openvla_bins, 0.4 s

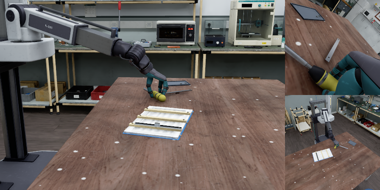R 68 -4 1492, 1 97 26, 91 -12 41, 28, tips 15 23 122, 20 66 123, 4 66 123, -12 66 120, -28 62 108. Base. Camera 1165, 0 -97 -26

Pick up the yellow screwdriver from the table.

128 128 128 128 128 128 35 128 128 128 128 128 128 128 128 128 128 128 128 128 128 128 128 128 128
